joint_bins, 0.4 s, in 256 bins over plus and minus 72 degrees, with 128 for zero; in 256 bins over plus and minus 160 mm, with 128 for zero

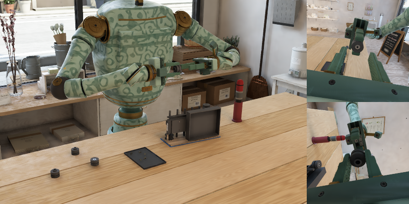R joints 40 44 -44 121 133 -44 32, 400 -17 284, 1 100 -1, -13 1 99, 29. L joints 47 52 -52 120 149 -41 -72, 400 40 284, -1 -100 -1, -99 1 -14, 46. Torso joints 296. Base. Camera 1655 -979 680, -78 53 -32, 56 83 1

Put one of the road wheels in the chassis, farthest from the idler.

129 127 127 128 127 128 129 0 128 128 128 128 128 128 128 107 128 128 128 128
